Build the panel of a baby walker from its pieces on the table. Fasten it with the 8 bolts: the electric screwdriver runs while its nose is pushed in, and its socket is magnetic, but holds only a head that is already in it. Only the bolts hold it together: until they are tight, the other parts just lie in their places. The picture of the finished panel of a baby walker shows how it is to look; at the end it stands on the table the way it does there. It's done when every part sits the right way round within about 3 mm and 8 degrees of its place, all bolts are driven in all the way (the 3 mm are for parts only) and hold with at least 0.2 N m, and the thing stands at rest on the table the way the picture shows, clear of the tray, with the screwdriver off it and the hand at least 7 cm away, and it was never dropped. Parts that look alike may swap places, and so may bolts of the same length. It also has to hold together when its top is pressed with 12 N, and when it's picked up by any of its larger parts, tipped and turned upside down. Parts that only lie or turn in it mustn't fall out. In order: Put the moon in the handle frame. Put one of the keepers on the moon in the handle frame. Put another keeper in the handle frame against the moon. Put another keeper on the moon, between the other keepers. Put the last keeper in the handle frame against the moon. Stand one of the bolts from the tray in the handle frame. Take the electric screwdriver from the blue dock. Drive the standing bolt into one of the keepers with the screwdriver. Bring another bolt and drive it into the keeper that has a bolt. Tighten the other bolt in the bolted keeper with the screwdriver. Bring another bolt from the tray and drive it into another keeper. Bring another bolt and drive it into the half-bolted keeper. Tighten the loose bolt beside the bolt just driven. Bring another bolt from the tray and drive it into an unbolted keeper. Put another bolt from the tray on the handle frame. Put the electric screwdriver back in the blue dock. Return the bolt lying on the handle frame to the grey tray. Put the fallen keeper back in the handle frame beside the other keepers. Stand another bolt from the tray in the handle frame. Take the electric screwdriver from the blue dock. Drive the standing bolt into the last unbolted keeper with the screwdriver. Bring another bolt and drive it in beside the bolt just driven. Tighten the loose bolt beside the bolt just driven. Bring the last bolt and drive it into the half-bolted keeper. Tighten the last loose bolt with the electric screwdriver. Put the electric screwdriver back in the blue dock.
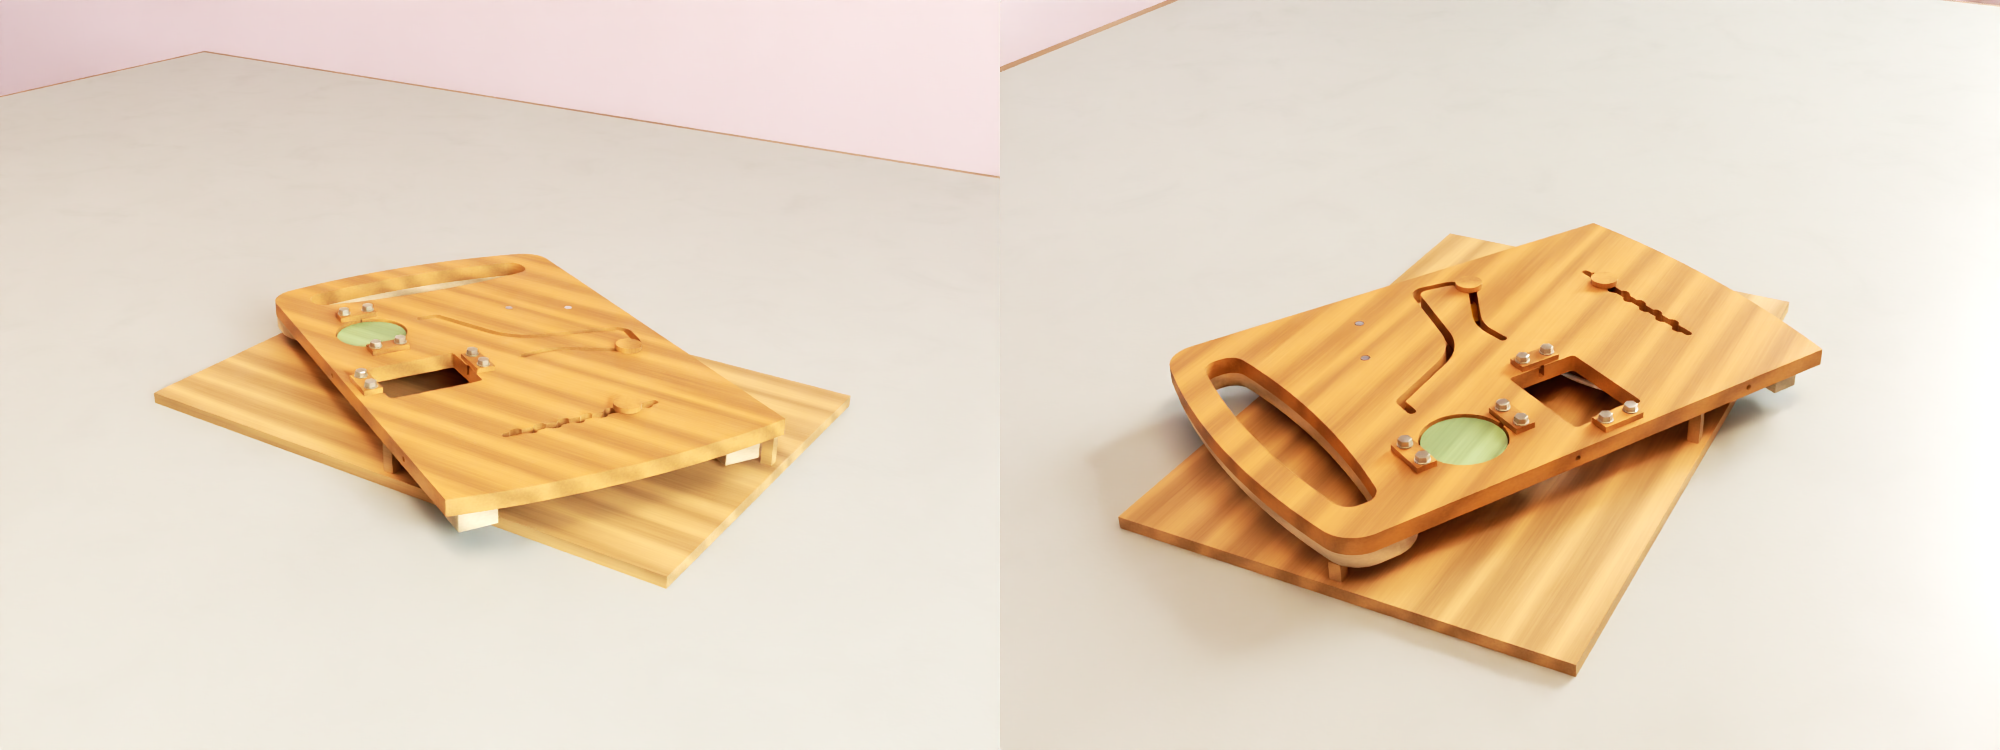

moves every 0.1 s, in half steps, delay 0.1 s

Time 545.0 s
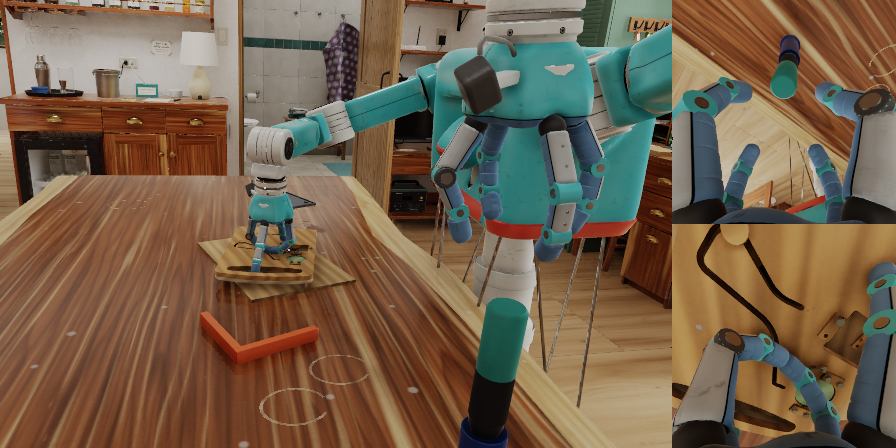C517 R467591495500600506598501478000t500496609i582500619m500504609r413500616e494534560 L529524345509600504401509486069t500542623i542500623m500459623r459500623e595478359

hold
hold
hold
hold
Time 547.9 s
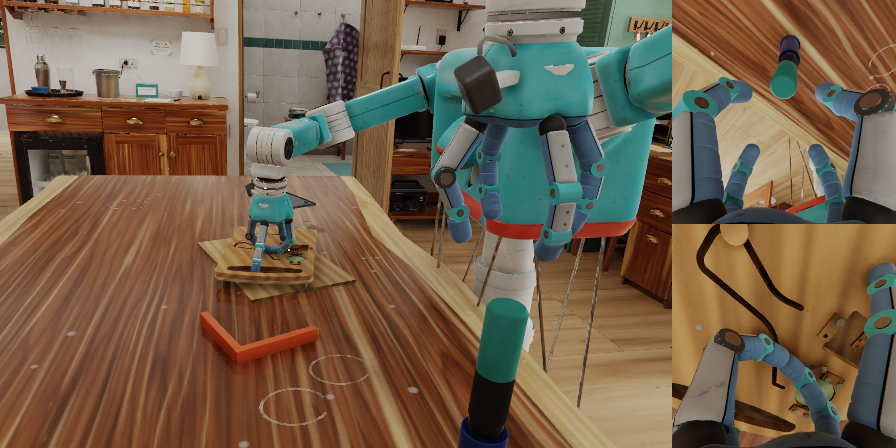C517 R467591495500600506598501478000t500496609i582500619m500504609r413500616e494534560 L529524345509600504401509486069t500542623i542500623m500459623r459500623e595478359

Rt500499500i501500500m500499500r498500498
Rt500497501i504500498m500504501r496500497
Rt500494502i512500492m500507502r494500496
Ri511500491r493500494
hold
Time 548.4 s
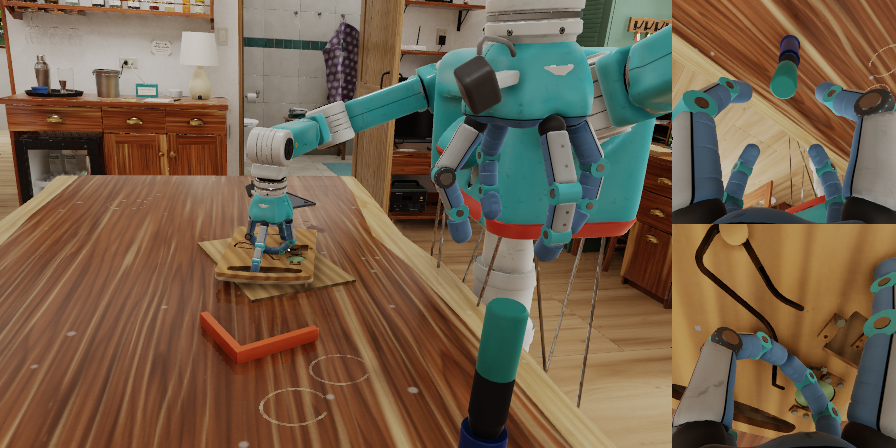C517 R467591495500600505598501478002t500492610i589500614m500507610r409500613e494535560 L529524345509600504401509486069t500542623i542500623m500459623r459500623e595478359

Rt500497502i504500497m500503502r494500495
R502494499m500503502r495500496
R502490499t500497502
R501482497496500499500i502500498m500503502r496500496
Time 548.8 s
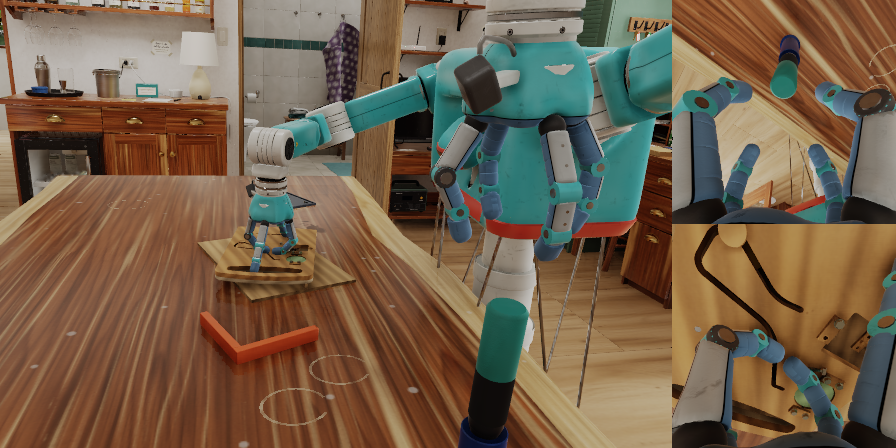C517 R467591496500600505598501478006t500490611i594500610m500510611r407500611e494535561 L529524345509600504401509486069t500542623i542500623m500459623r459500623e595478359

R501474497492500501500m500501500
R513468496t500501500i501500499r499500499
R527468491
R534472487m500499500 L502498499
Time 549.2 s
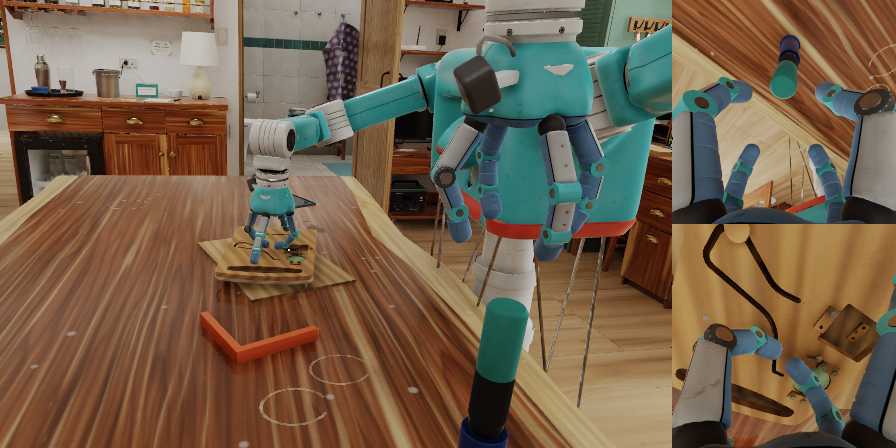C517 R469586495500600501598500478009t500489612i596500609m500511611r404500608e493533563 L529524345509600504401509486069t500542623i542500623m500459623r459500623e594478359

R532480487
R521488493
hold
R502496499
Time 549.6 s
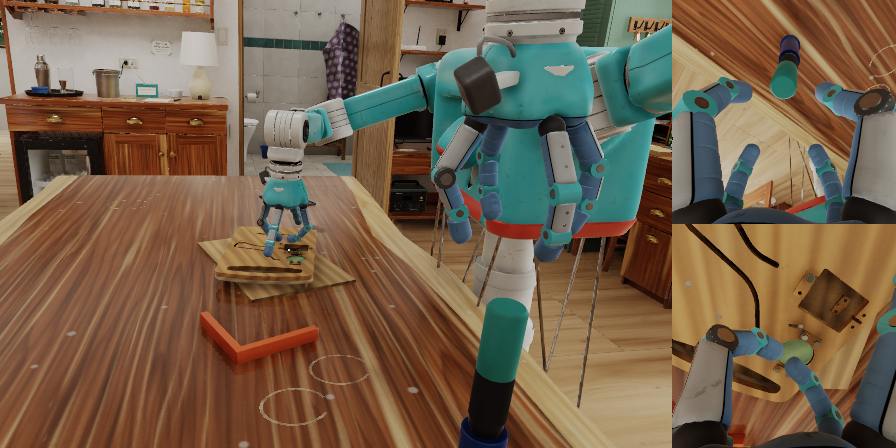C517 R474583493500600501598500478008t500490612i596500609m500511611r404500608e493533562 L529524345509600504401509486069t500542623i542500623m500459623r459500623e595478359

hold
hold
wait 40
R502496499501496502500
R503498501501482502500
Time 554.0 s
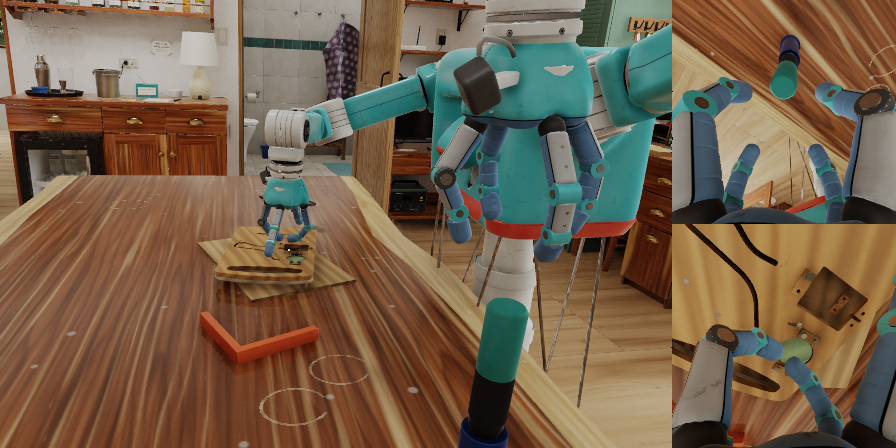C517 R475583493500600501598500479007t500490612i596500609m500511611r404500608e493533562 L529524345509600504401509486069t500542623i542500623m500459623r459500623e595478359

R504500505501462502500t500499500m500501500
R507500508501442502500
R507500508501430504500
R506502506501426504500
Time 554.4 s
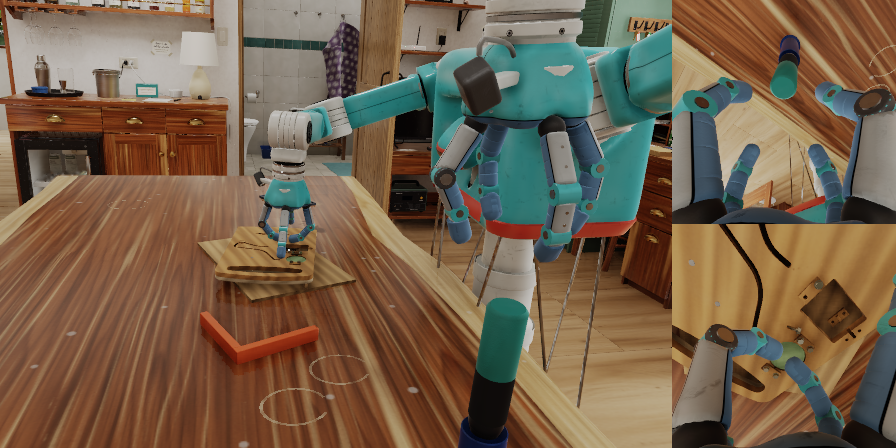C517 R475583494498600501600502505009t500489612i596500609m500511611r404500608e493532564 L529524345509600504401509486069t500542623i542500623m500459623r459500623e595478359

R508502506503424503500m500501500
R509502508503424503500
R508500510505426503500t500499500
R507500508506426504500
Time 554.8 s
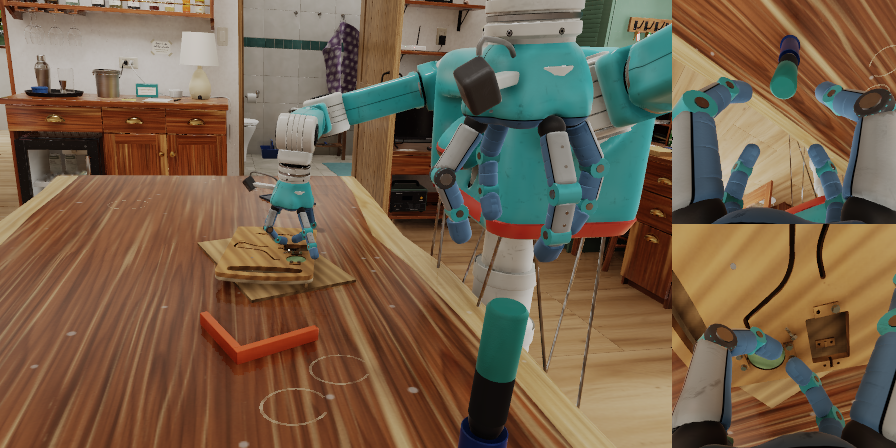C517 R477585495495600501581503559010t500489612i596500609m500512611r404500608e491529566 L529524345509600504401509486069t500542623i542500623m500459623r459500623e595478359

R509500508506426504500
R507500508505434503500
R506500506504446501500
R505500503503462501500
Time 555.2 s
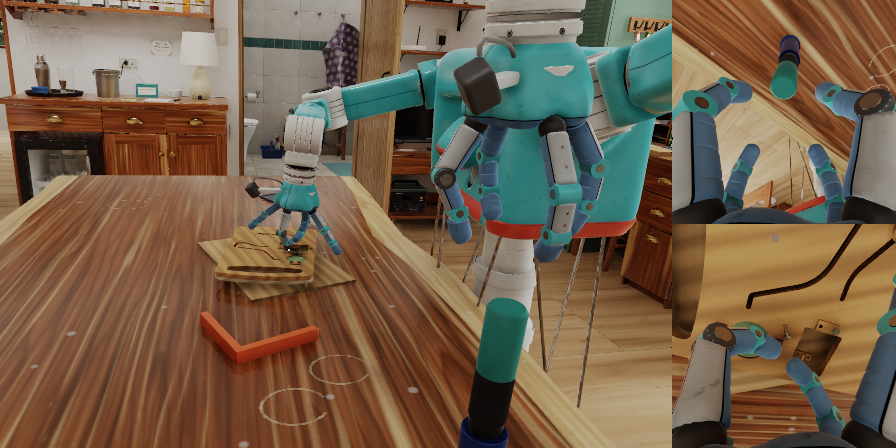C517 R478585497492600502539502592011t500488612i596500609m500512611r404500608e491526568 L529524345509600504401509486069t500542623i542500623m500459623r459500623e595478359

R503498501503478501500
R501496502500490500500
hold
hold
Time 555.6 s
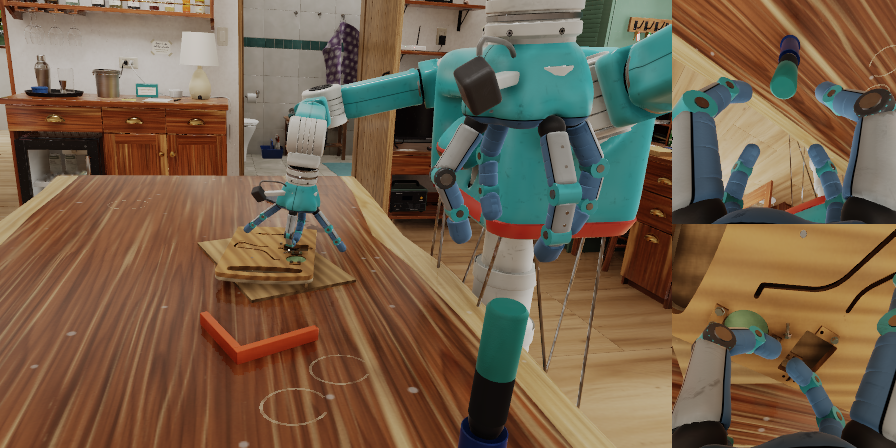C517 R478586498491600501519500598011t500488612i596500609m500512611r404500608e490525568 L529524345509600504401509486069t500542623i542500623m500459623r459500623e595478359

hold
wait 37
R500498500500498500500
R496502499500494500500
R491508499500490500500
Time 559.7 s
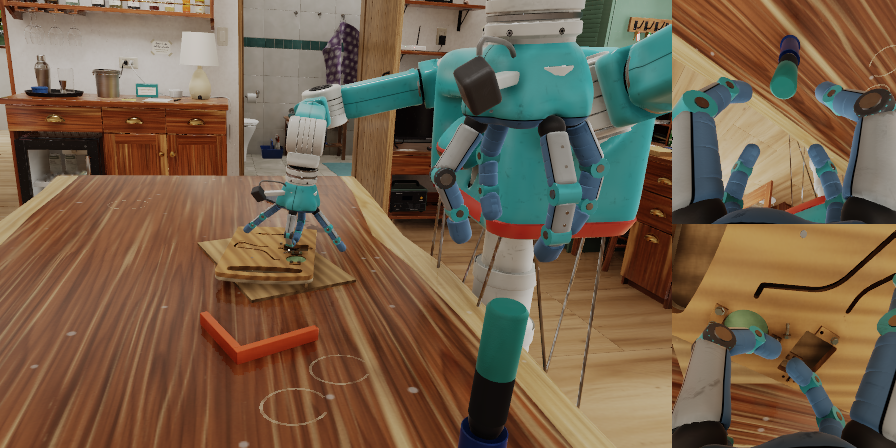C517 R478586498491600501519501598011t500488612i596500609m500512611r404500608e490525569 L529524345509600504401509486069t500542623i542500623m500459623r459500623e595478359

R489514499500488500500
R493514498500490500500
R497510499
R500504500
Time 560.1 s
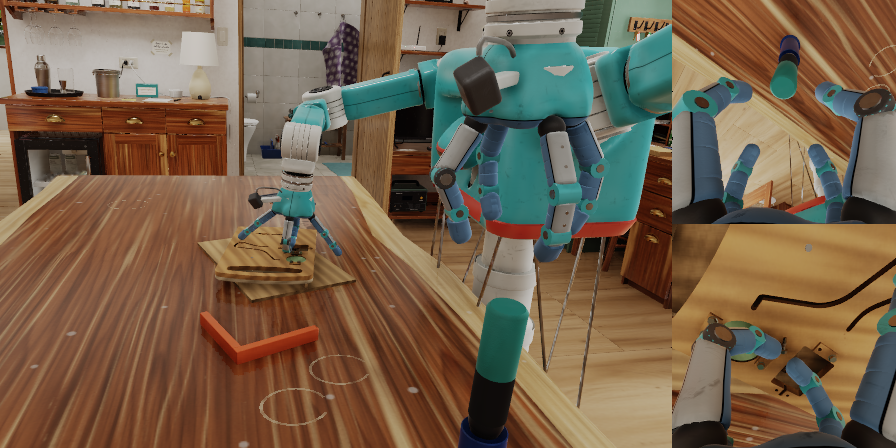C517 R476589497491600501511500599011t500488612i596500609m500512611r404500608e491526568 L529524345509600504401509486069t500542623i542500623m500459623r459500623e595478359

R502502499
R502500499
hold
R501498502
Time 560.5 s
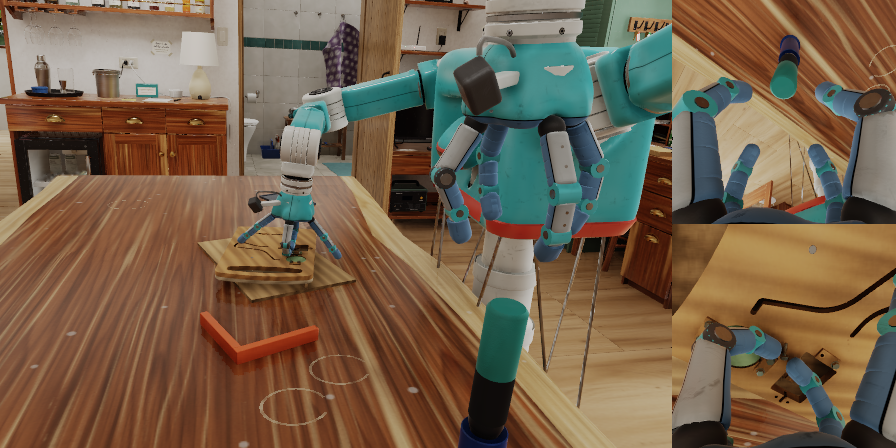C517 R476590497491600501511500599011t500488612i596500609m500512611r404500608e491527568 L529524345509600504401509486069t500542623i542500623m500459623r459500623e595478359

hold
hold
Rt500499500m500501500
hold
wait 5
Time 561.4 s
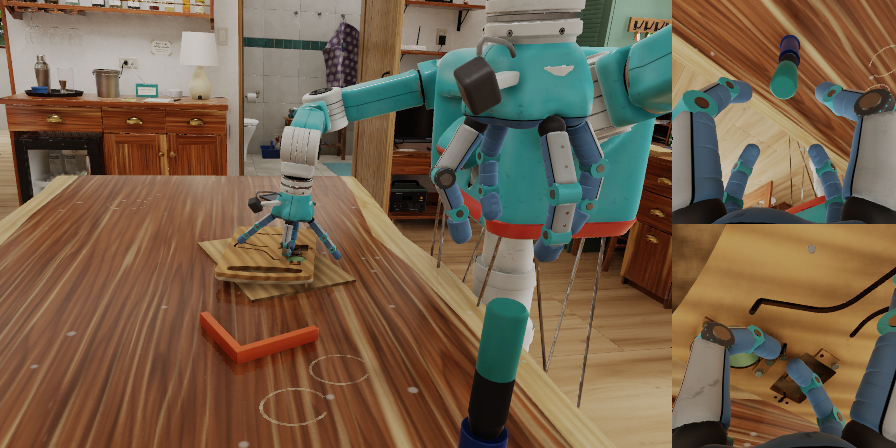C517 R476591497491600501511500599012t500487611i596500609m500513611r404500608e491527568 L529524345509600504401509486069t500542623i542500623m500459623r459500623e595478359

hold
hold
hold
hold
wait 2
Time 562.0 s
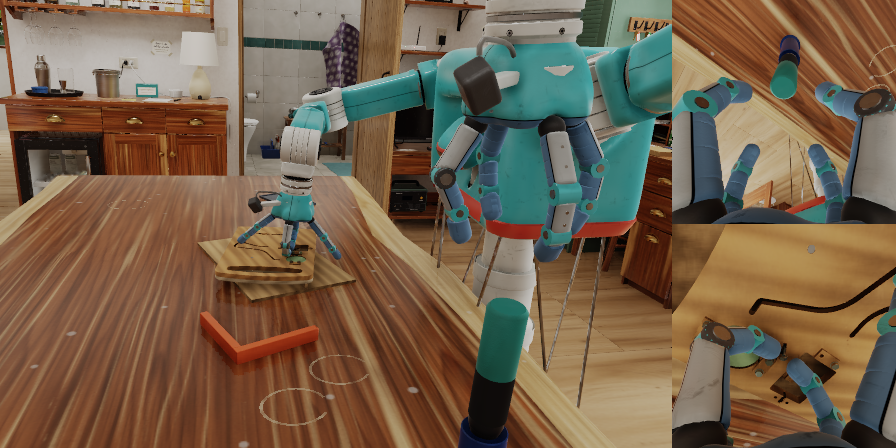C517 R476591497491600501511500599012t500487611i596500609m500513611r404500608e491527568 L529524345509600504401509486069t500542623i542500623m500459623r459500623e595478359

hold
hold
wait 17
R502494499
hold
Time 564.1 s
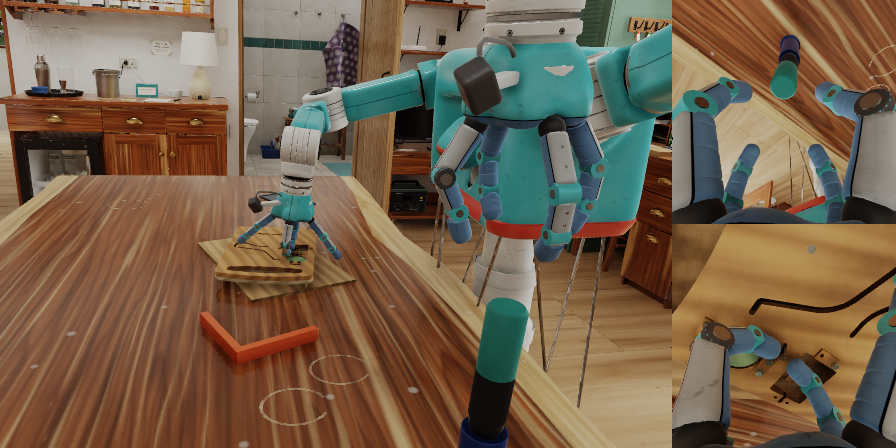C517 R476591497491600501511500599012t500487611i596500609m500513611r404500608e491527568 L529524345509600504401509486069t500542623i542500623m500459623r459500623e595478359

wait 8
Rt500505500m500495500
hold
Rt500505500m500495500
Rt500505500m500495500
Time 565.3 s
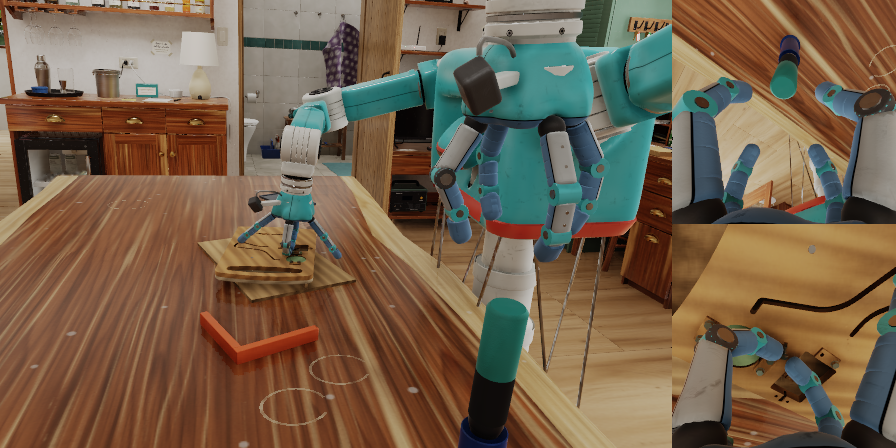C517 R476590497491600501511500599006t500490611i596500609m500510611r404500608e491527568 L529524345509600504401509486069t500542623i542500623m500459623r459500623e595478359

Rt500501499m500499499
Rt500502499i498500502m500496498r502500502
Rt500502498i496500504r504500504
hold
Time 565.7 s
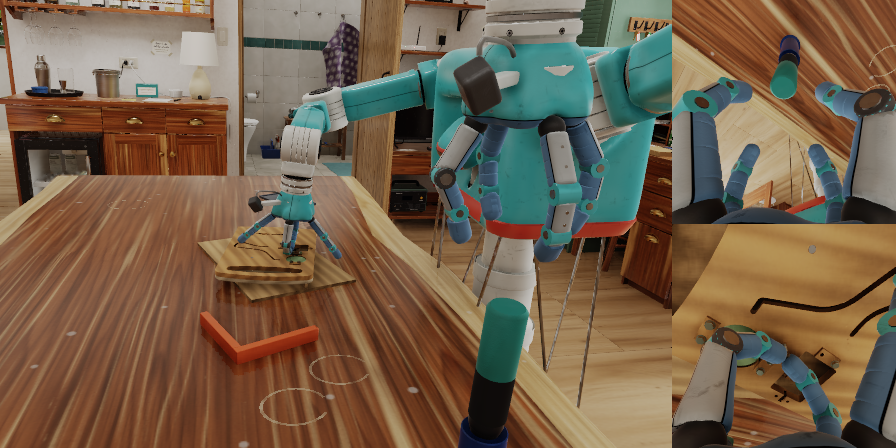C517 R476590497491600501511500599000t500493611i596500609m500507611r404500609e491527568 L529524345509600504401509486069t500542623i542500623m500459623r459500623e595478359

Ri498500502
Rt500501500i499500501
Rr501500501
hold
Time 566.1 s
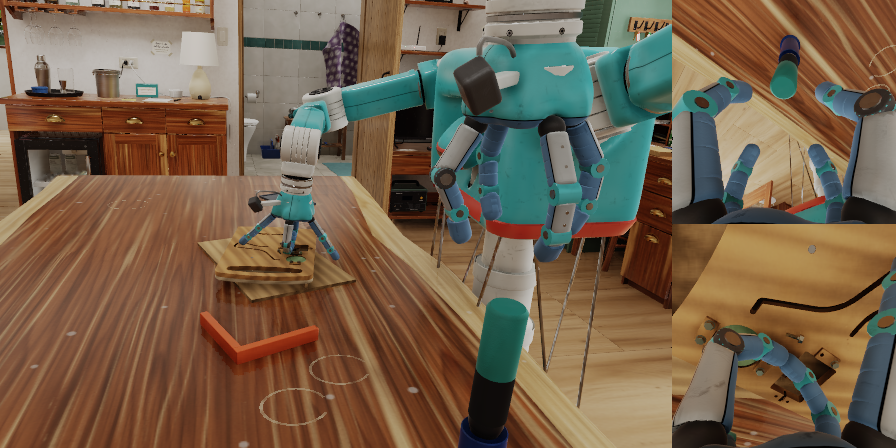C517 R476590497491600501511500599000t500495610i593500612m500505610r407500612e491527568 L529524345509600504401509486069t500542623i542500623m500459623r459500623e595478359

hold
Rm500499499
hold
hold
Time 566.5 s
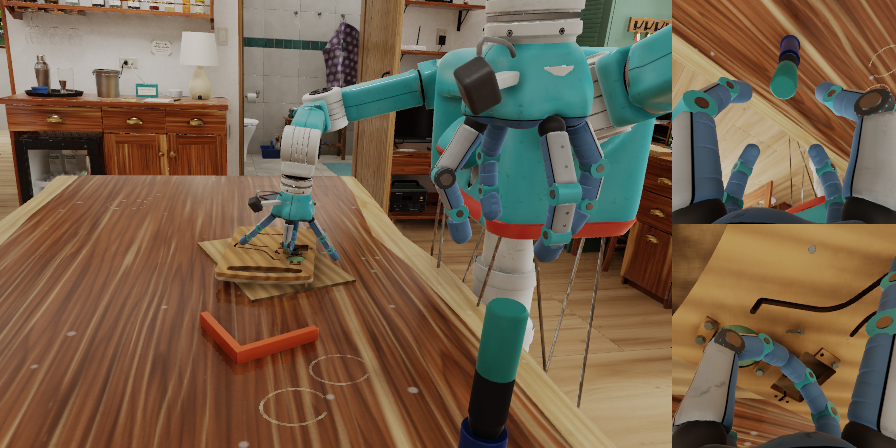C517 R476590497491600501511500599000t500495610i592500612m500505610r408500612e491527568 L529524345509600504401509486069t500542623i542500623m500459623r459500623e595478359

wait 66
R500494500
R500488500499502498500t500499500i501500499m500501500r499500499
R500478500498510494500t500496501i503500497m500505501r497500497
R497474499498530488500t500494501m500506501
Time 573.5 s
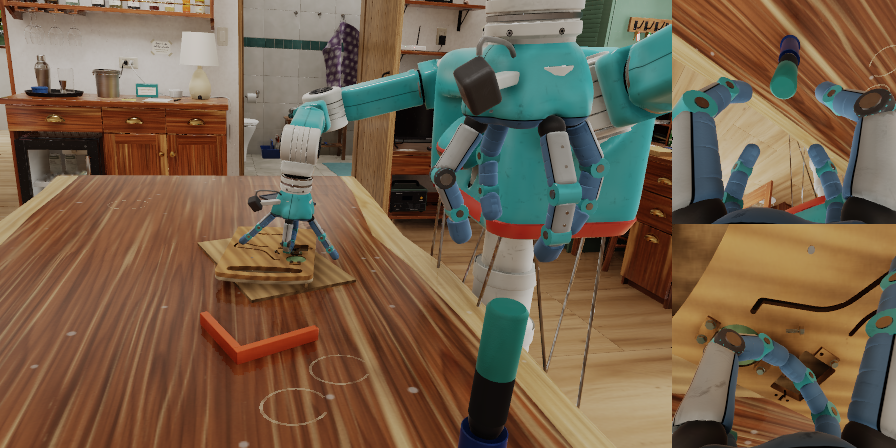C517 R476590497492600500512501599000t500495610i592500612m500505610r408500612e491527568 L529524345509600504401509486069t500542623i542500623m500459623r459500623e595478359

R494476496498546488500r495500495
R492482490497556492500r494500495
R492488490499558496500
R492492490500552500500r497500497
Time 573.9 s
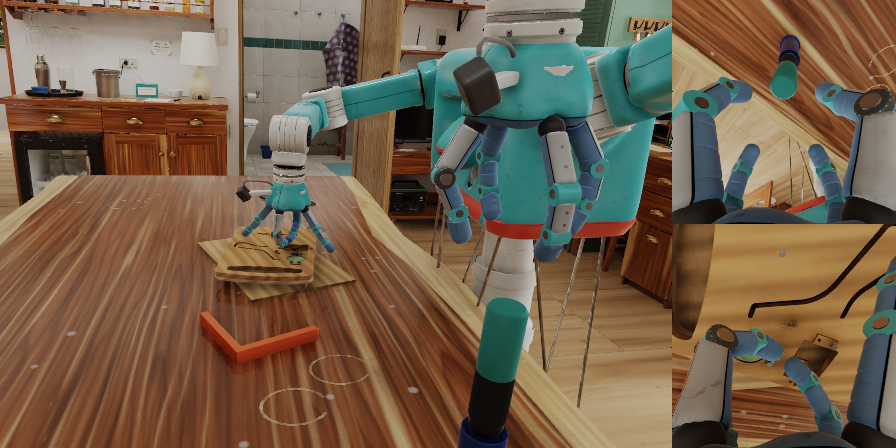C517 R475585496500600500547500588008t500489611i592500613m500510611r406500611e491526566 L529524345509600504401509486069t500542623i542500623m500459623r459500623e595478359

R495494491500542500500
R498494494500528500500r499500499
R499494498500516500500r497500497
R499496498r497500497
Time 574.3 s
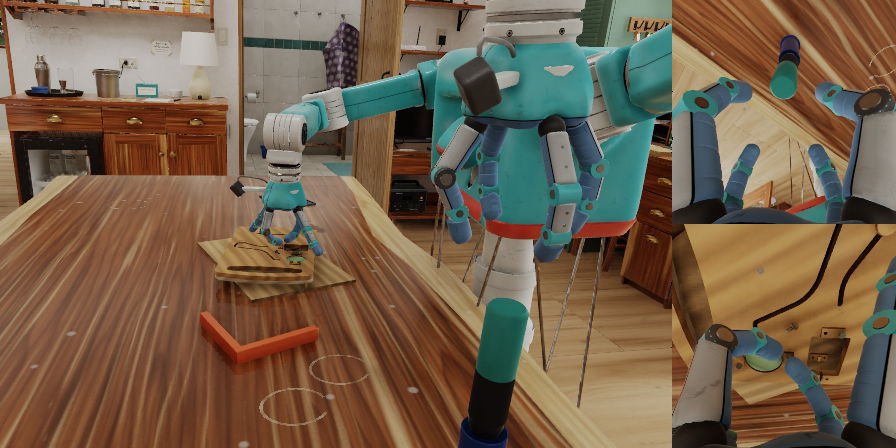C517 R473585494500600500569500573008t500489611i592500613m500511611r406500611e491527564 L529524345509600504401509486069t500542623i542500623m500459623r459500623e595478359

R500496500501502502500
Rr498500498
R503496501500500500500r498500498
hold
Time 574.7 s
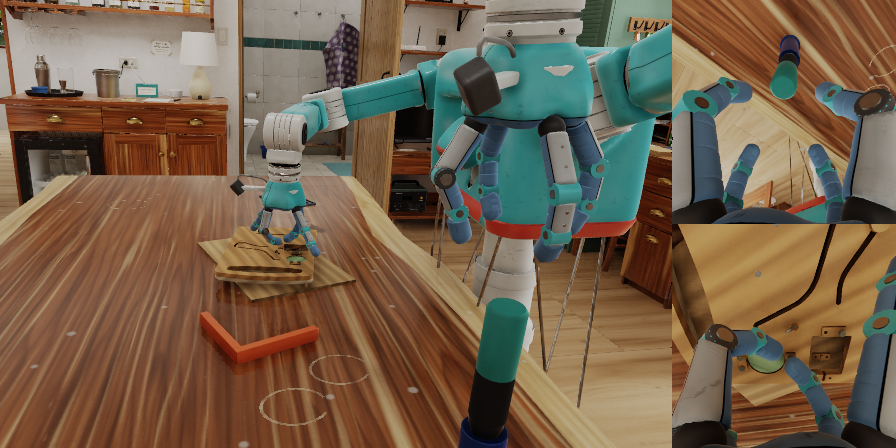C517 R473584494499600500571500570008t500489611i592500613m500511611r406500611e491527564 L529524345509600504401509486069t500542623i542500623m500459623r459500623e595478359

hold
Rr498500498
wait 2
Rr498500498
hold
Rr498500498
Rr498500498
Rr498500498
Rr498500498
hold
Rr496500497
hold
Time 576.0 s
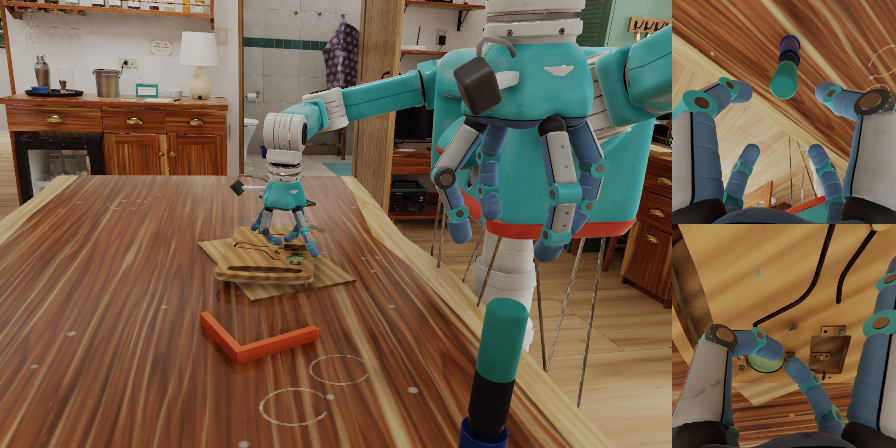C517 R473584494499600500571500570008t500489611i592500613m500511611r410500614e491527564 L529524345509600504401509486069t500542623i542500623m500459623r459500623e595478359

hold
Rr497500497
Rr497500497
Rr497500497
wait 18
R498498501
R495502504
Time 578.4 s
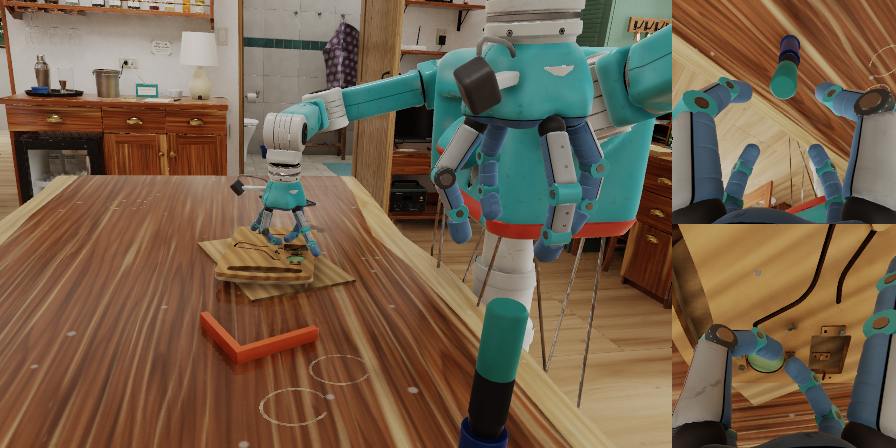C517 R473584494499600500571500570008t500489611i592500613m500511611r407500611e491527564 L529524345509600504401509486069t500542623i542500623m500459623r459500623e595478359

R494508506
R490516508
R490518508500498500500
R495514504
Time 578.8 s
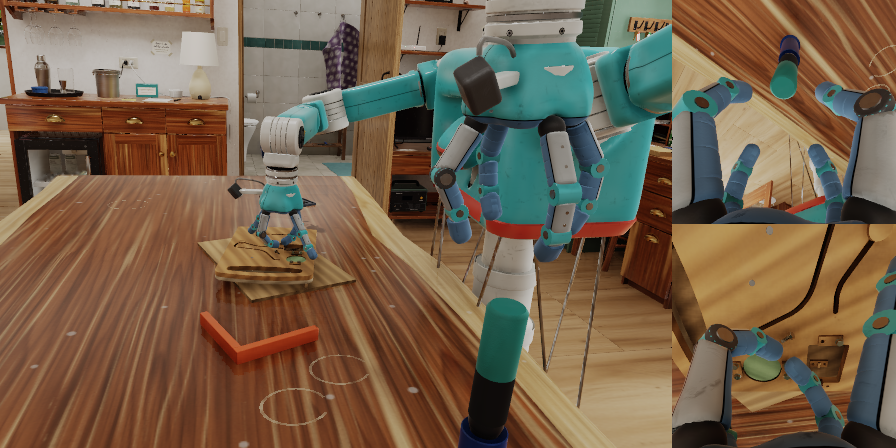C517 R472587495499600500571500571008t500489611i592500613m500511611r407500611e491528565 L529524345509600504401509486069t500542623i542500623m500459623r459500623e595478359

R500510500
R502506499
R503502501
R503502501
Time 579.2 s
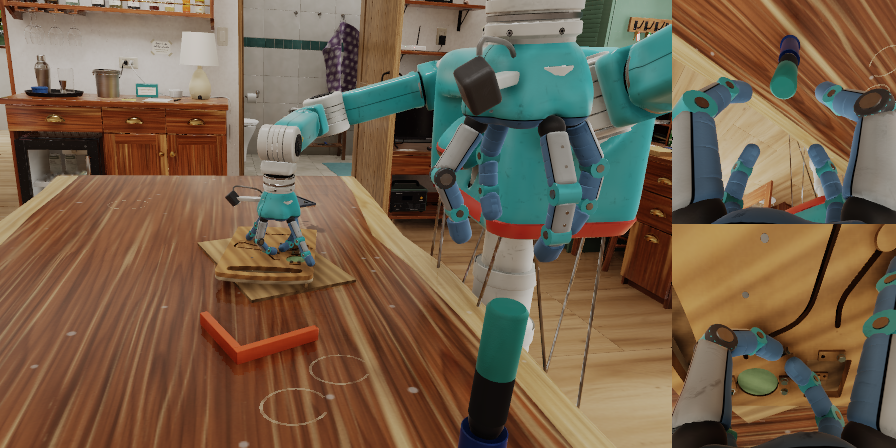C517 R471590495500600500570500571008t500489611i592500613m500511611r407500611e492529564 L529524345509600504401509486069t500542623i542500623m500459623r459500623e595478359

R500502500
R500500500
Rr498500499
Rm500500501r496500497
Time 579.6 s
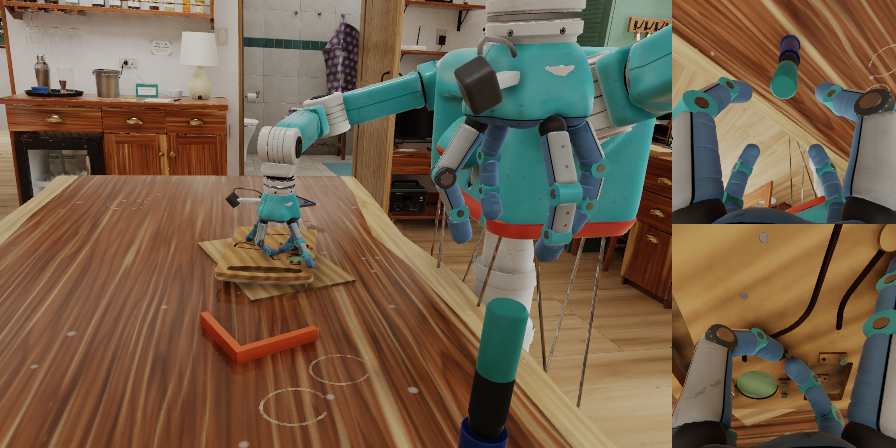C517 R471591495499600500570500571007t500490611i592500612m500510611r406500611e492529564 L529524345509600504401509486069t500542623i542500623m500459623r459500623e595478359

Ri504500496r497500498
hold
Ri504500497
hold
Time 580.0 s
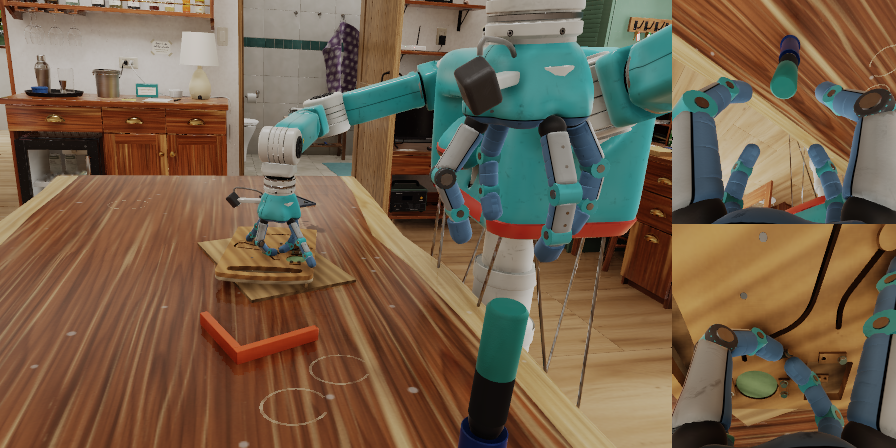C517 R471591496499600500570500571007t500489611i592500612m500510611r404500609e492529564 L529524345509600504401509486069t500542623i542500623m500459623r459500623e595478359

hold
Ri502500498
hold
Ri501500499
Rm500501500
hold
